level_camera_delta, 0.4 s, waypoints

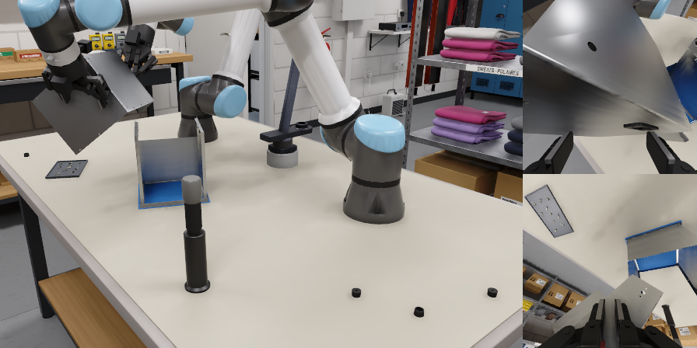R -367 222 1364, -20 84 -50, 98 13 -17, 13. L -425 241 1157, 0 80 60, 98 12 -17, 85. Camera 1275, 0 35 94, 100 0 0

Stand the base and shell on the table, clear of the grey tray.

R505503472489487476501 L533503481499488474500
